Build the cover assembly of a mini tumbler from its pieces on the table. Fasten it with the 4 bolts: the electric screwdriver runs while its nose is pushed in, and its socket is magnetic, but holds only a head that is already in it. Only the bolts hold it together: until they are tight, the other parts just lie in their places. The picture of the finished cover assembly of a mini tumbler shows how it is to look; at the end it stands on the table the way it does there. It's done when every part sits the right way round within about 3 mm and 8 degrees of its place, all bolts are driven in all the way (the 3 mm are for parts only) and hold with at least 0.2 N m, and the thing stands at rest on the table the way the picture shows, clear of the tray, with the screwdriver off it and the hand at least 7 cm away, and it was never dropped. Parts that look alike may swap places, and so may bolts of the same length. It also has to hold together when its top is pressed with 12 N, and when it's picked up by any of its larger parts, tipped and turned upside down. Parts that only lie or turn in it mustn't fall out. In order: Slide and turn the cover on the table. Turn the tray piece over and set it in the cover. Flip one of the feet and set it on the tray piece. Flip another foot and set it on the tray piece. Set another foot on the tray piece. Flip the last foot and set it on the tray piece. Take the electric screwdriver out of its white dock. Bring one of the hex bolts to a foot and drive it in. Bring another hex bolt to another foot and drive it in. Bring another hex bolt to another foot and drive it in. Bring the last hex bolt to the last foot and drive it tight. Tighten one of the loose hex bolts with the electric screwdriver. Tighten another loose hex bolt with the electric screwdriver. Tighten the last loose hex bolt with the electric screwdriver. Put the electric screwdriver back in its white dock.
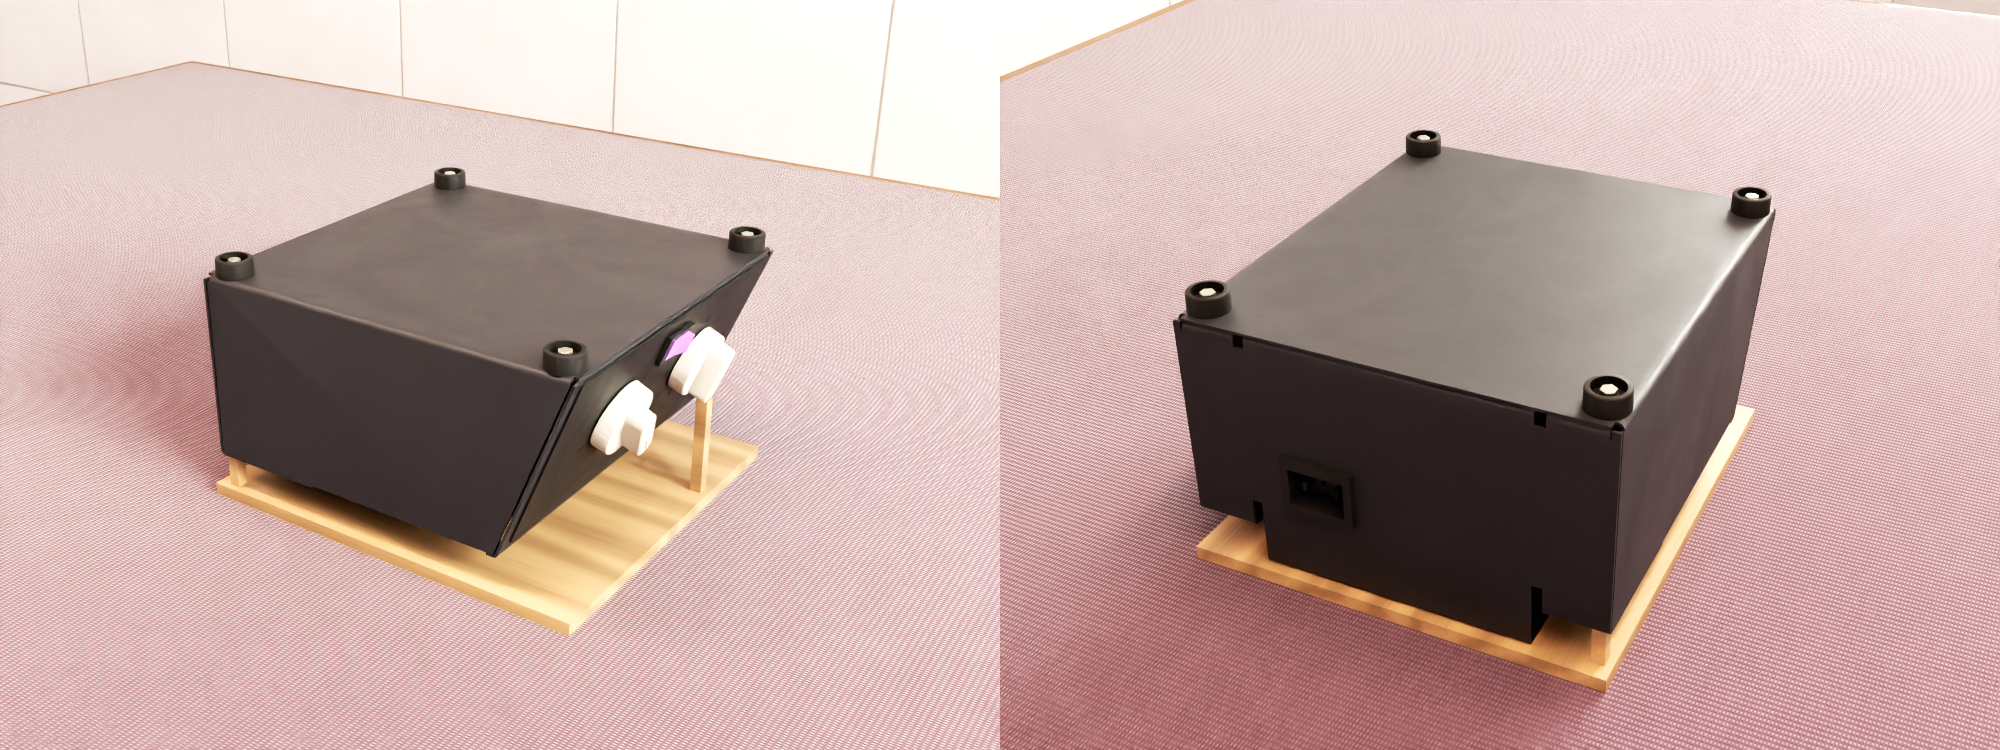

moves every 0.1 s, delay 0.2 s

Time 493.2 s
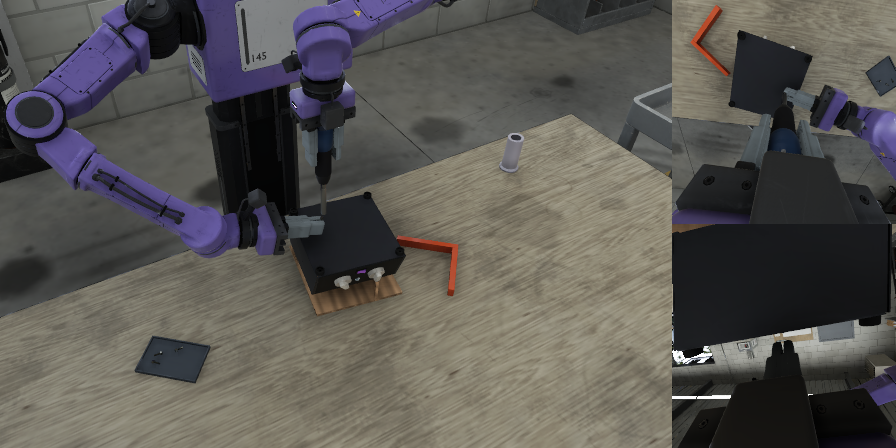C543 R493696457592522533466500594002e373643461 L494655455500600501412500452034e547598520

L499504504500472500500
L499505503500482500500
hold
L500503501
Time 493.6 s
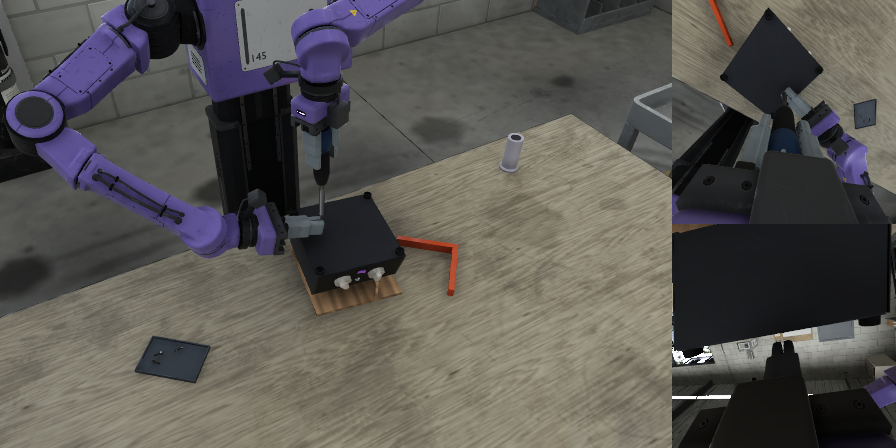C543 R493696457592522533466500594002e373643461 L493657457500600501441500419034e546593521

L501502500
L501502499
L501501500
L501500501499502500500
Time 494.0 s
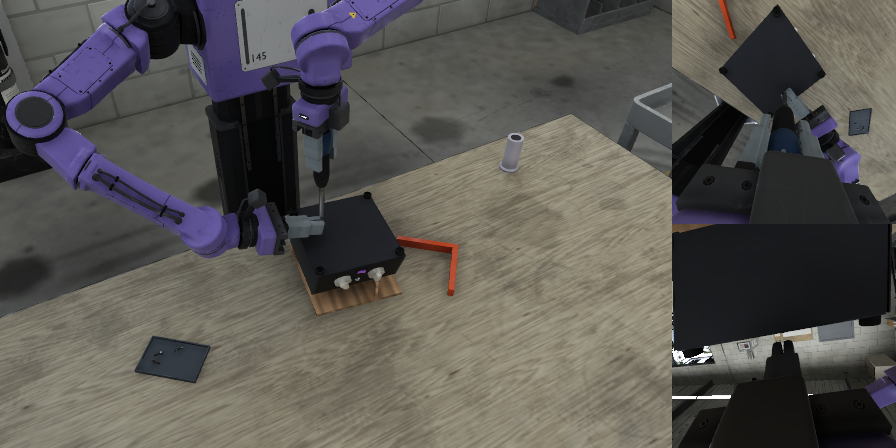C543 R493696457592522533466500594002e373643461 L493659457500600501447501415034e546593521

L500499502
L499499503500503500500
L498499502
L497499501500503500500
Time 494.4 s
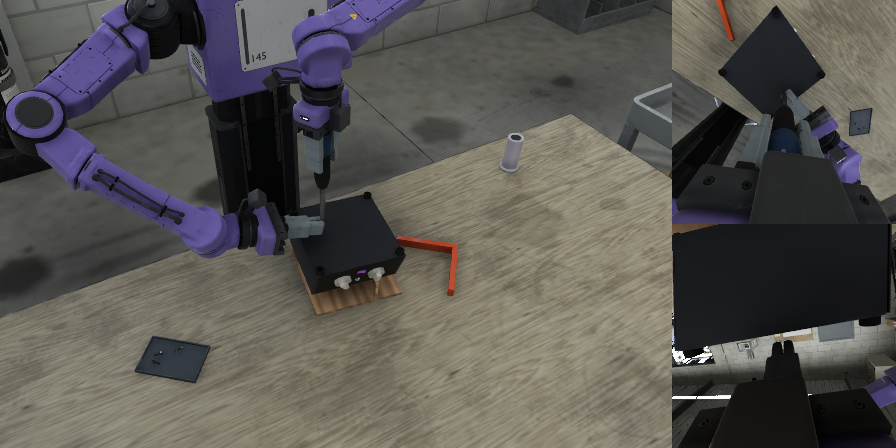C543 R493696457592522533466500594002e373643461 L493659457500600500446500416034e547593521

L498499499
L499499498500503500500
L501499498
L502499499500503500500
